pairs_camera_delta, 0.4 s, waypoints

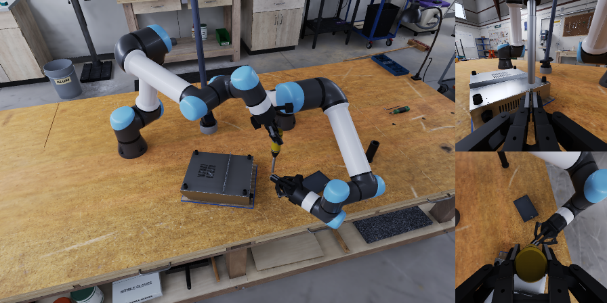R 183 -56 1025, 48 61 63, 5 69 -72, 36. L 201 116 1168, -72 -47 51, 70 -50 51, 3. Camera 999, -2 -73 -69

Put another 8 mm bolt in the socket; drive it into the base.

R: position x=-1 y=+2 z=+1 rotation rx=-0.3 ry=+0.3 rz=-0.3 grip=-10 | L: position x=+0 y=+0 z=+0 rotation rx=-0.3 ry=+0.7 rz=+0.5 grip=-1
